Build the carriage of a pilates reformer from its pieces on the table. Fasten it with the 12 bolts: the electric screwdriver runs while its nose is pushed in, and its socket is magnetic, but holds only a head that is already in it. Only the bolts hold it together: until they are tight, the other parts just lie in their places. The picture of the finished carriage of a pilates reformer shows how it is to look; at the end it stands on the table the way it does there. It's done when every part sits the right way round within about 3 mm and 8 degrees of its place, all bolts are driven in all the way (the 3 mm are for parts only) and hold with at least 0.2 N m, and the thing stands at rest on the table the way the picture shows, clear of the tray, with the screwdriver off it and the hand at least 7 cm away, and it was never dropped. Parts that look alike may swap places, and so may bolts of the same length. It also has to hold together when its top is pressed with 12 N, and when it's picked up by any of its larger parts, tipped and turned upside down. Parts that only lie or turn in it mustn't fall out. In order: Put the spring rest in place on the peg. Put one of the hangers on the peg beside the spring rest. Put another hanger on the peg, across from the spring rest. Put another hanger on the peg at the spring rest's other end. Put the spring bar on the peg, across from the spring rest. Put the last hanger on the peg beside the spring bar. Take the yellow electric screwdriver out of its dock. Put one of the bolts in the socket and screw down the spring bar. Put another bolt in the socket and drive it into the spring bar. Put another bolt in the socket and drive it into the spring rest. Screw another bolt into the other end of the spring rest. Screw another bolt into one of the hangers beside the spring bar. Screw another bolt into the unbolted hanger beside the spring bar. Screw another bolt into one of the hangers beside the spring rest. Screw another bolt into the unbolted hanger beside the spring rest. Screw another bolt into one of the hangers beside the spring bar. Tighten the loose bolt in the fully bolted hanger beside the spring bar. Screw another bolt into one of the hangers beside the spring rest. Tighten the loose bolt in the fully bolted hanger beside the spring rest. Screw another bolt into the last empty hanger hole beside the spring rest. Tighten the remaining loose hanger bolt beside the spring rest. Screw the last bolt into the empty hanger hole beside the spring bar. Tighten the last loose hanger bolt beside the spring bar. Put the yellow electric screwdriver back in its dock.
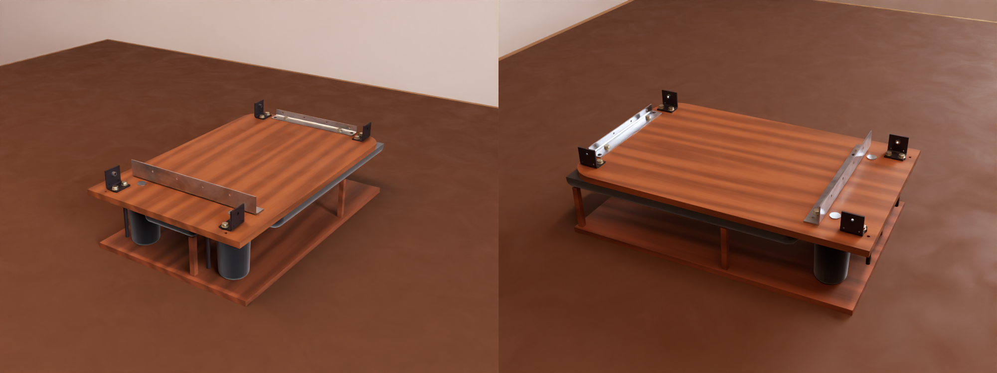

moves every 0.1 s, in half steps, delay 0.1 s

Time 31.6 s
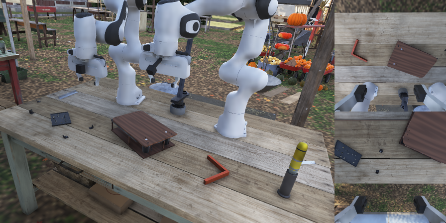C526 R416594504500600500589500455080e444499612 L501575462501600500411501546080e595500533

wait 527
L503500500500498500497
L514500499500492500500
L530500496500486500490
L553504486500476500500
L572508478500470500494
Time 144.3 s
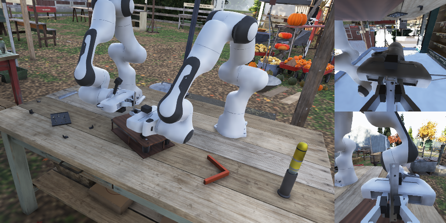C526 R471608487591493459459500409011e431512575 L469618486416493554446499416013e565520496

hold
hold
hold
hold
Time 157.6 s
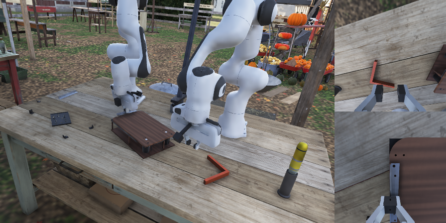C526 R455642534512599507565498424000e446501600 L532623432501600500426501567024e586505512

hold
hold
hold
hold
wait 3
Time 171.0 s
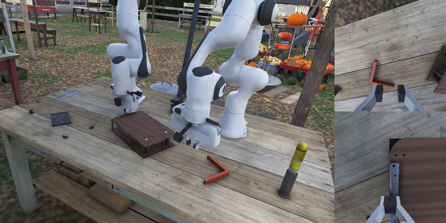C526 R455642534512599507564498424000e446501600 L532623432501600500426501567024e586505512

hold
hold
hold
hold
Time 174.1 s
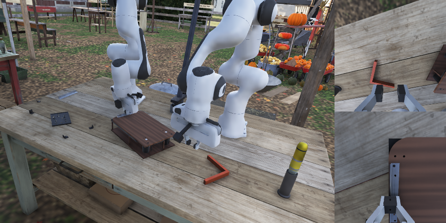C526 R456645533511599512565502424004e445502596 L532623432501600500426501567024e586505512

R500500500
hold
hold
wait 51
R499488498
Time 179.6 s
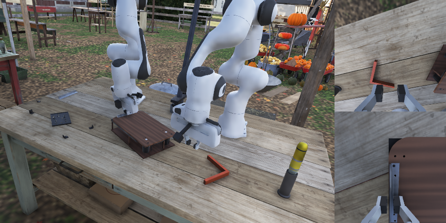C526 R456645533512599512565502424010e445502596 L532623432501600500426501567024e586505512

R495472497500500500503
R482452497500506500500
R463442496500516500506
R436446500499522498500
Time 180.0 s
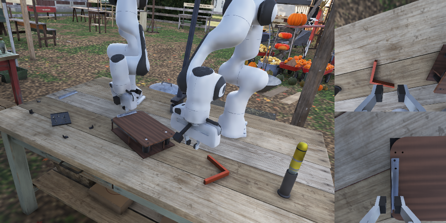C526 R452636533512599511561501421016e446500607 L532623432501600500426501567024e586505512

R408464507499524498503
R393480514499524498500
R389488518500524500503
R386492518500522500500
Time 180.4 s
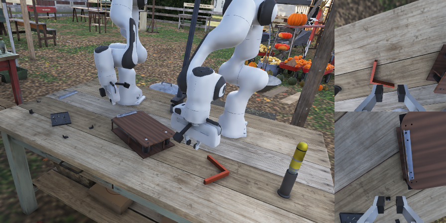C526 R434630534515599508548500412022e444499613 L532623432501600500426501567024e586505512

R384494519500522500503
R386498518500522500500
R385500516500522500500
R386504515500520500500
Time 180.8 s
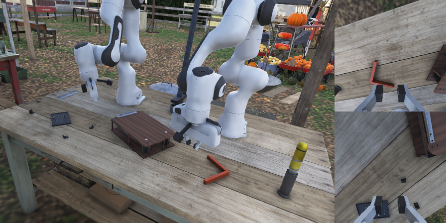C526 R407629538517598504532499405025e439499613 L532623432501600500426501567024e586505512

R387502517500520500504
R389504518500520500500
R387506519500522500500
R387512519500522500500
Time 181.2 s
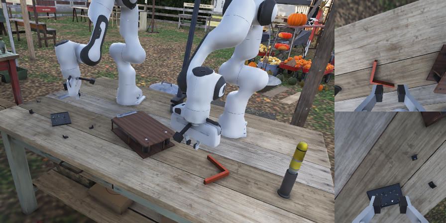C526 R383630542519598502517498402029e432501607 L532623432501600500426501567024e586505512

R386514518499520498500
R387518517499520498500
R388518514500520500500
R389518515502522499500
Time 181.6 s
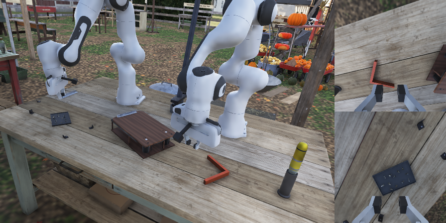C526 R362633545520598499504498400029e424503600 L532623432501600500426501567024e586505512

R390516517500522497500
R391518518499522498500
R393520517499520498500
R391524518500522497500
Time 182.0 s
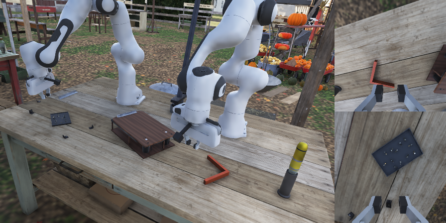C526 R336637549522597495487498401029e409512590 L532623432501600500426501567024e586505512

R393528520500524497500
R405538516500524497500
R420546513500524497500
R448550506500518497500
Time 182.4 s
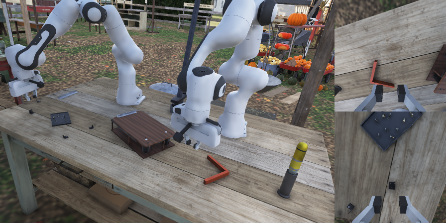C526 R318643552524597493472500404029e398521585 L532623432501600500426501567024e586505512

R476544502500510500500
R496530498500504500500
hold
R499500498
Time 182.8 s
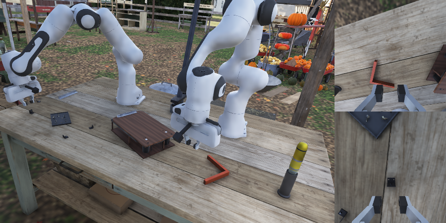C526 R312651553525596491465501406029e391529582 L532623432501600500426501567024e586505512

hold
hold
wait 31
R502502499
R503512497
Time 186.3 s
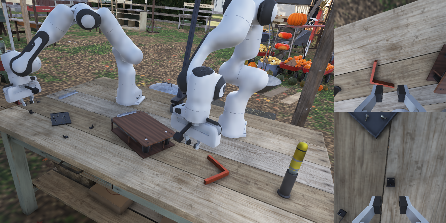C526 R312651552524597491465500406029e391529582 L532623432501600500426501567024e586505512

R507524497499500498500
R507532497
R504532499500500497500
R502528499
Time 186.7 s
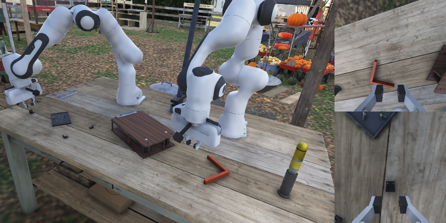C526 R314655552525596491465500406029e390530581 L532623432501600500426501567024e586505512

R500524500
R499520498
R500514500
hold
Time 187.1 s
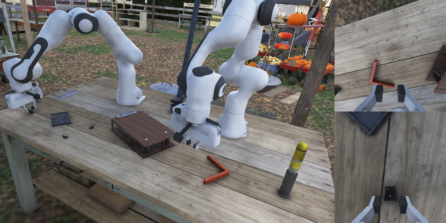C526 R314660552526596491465501406029e388534580 L532623432501600500426501567024e586505512

R500502500
R500500500500500500471
R500500500
hold
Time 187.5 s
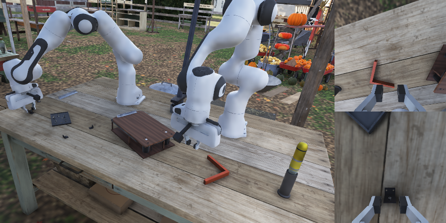C526 R314661552526596491465501406029e388534580 L532623432501600500426501567024e586505512

hold
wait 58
R500496500
R500482500
R502464499
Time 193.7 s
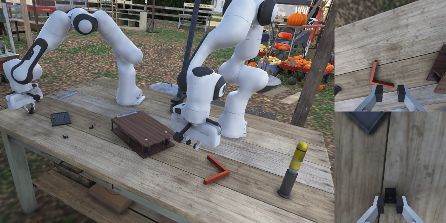C526 R314661552526596491465501406018e388534580 L532623432501600500426501567024e586505512

R518446493498492501500
R540436489500482503500
R567436482501476504500
R588446478503474503500
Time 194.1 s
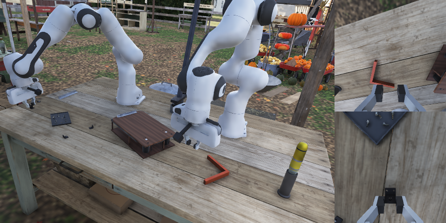C526 R319649550525597492473499404018e397523583 L532623432501600500426501567024e586505512

R599456474501474502500
R604460473501476502500
R607464473501478502500
R607468473501478502500
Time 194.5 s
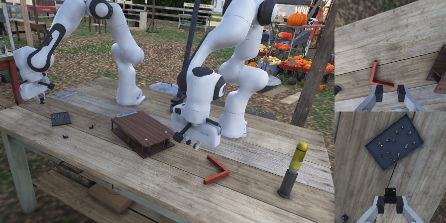C526 R340640545524597497490499400018e411512588 L532623432501600500426501567024e586505512

R607472470500476500500
R609474469500476500500
R609476469502478499500
R609476469502478499500
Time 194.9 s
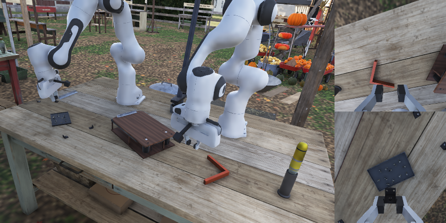C526 R360634540522597501505499400018e420506594 L532623432501600500426501567024e586505512

R609478469500478500500
R610480470500478500500
R610486470502478499500
R610488470502478499500
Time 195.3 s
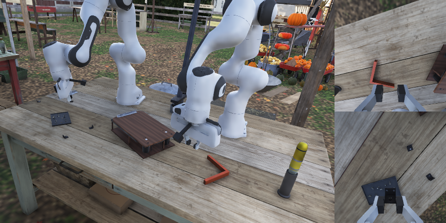C526 R383630533522598505521500402018e429502600 L532623432501600500426501567024e586505512

R610490470502478499500
R610490470502478499500
R610492470502476499500
R608494472500476497500
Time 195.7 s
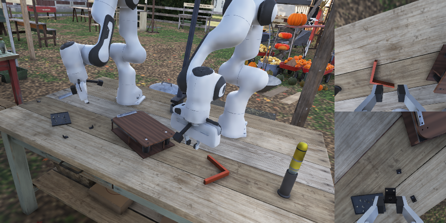C526 R410627527520597510539502408018e437501604 L532623432501600500426501567024e586505512

R605498471500478497500
R598504472500478497500
R587510474500478497500
R575516478500480497500
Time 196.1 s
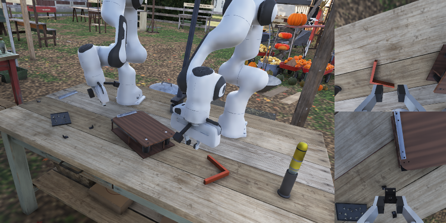C526 R429627522519597514552502415018e440501603 L532623432501600500426501567024e586505512

R559526483500480497500
R540536489500482497500
R519544495500490497500
R506546501
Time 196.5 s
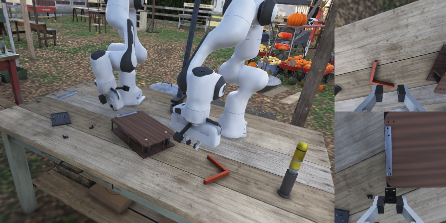C526 R442632518518597517564502423018e441502596 L532623432501600500426501567024e586505512

R500540503500500500500
R498528501
R500516500
hold
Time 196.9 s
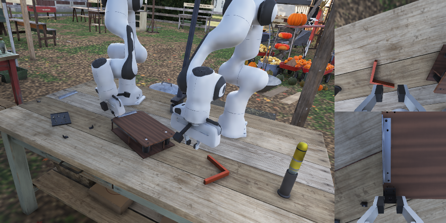C526 R443641518519597518565501424018e440505588 L532623432501600500426501567024e586505512

hold
hold
hold
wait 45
R500504500
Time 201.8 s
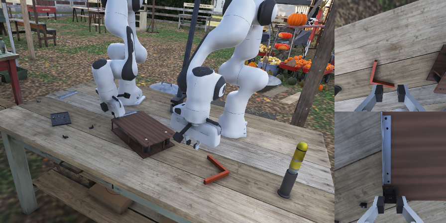C526 R443641518519597518565501424018e440505588 L532623432501600500426501567024e586505512

R502508499
R501510502
R501506502498500501500
R500504500
